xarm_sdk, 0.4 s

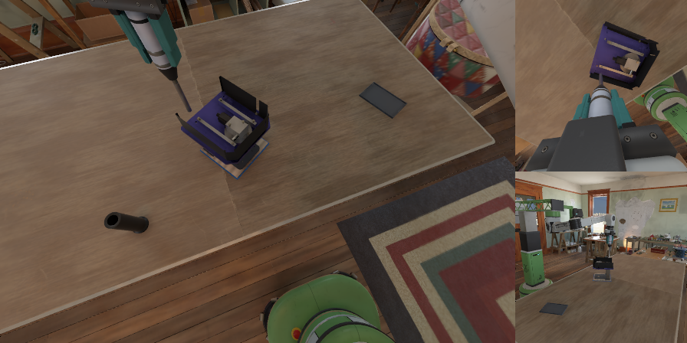R 835 226 340, -1 0 -100, -50 -87 0, 36. Base. Head -20 68. Camera 495 176 559, 34 -13 -93, -34 -94 0
arm.set_servo_cartesian([835.2, 226.1, 339.6, -179.9, 0.4, -29.9])
arm.set_gripper_position(324)
base.move(0.0, 0.0, 0.0)
head.move(-20.1, 68.5)

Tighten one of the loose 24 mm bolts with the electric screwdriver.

arm.set_servo_cartesian([883.8, 152.8, 322.5, -179.9, 0.4, -29.9])
arm.set_gripper_position(0)
head.move(-20.2, 68.4)
